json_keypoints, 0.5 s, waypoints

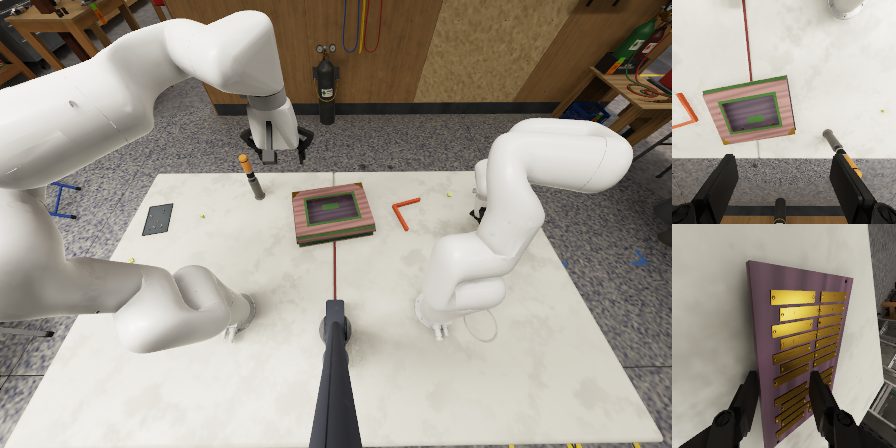R 367 -621 39, -36 -40 -84, -57 -62 54, 52. L 368 132 390, 0 0 -100, 0 100 0, 89. Camera -91 -1 794, 53 -1 -85, -1 -100 0
{"right": {"points": [410.9, -572.9, 139.4, 387.6, -599.0, 19.1, 346.7, -643.9, 58.5]}, "left": {"points": [368.4, 132.4, 510.2, 368.3, 186.6, 390.0, 368.2, 77.6, 390.4]}}

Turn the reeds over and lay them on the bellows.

{"right": {"points": [413.7, -569.7, 134.0, 378.3, -608.6, 20.2, 341.8, -648.8, 68.4]}}
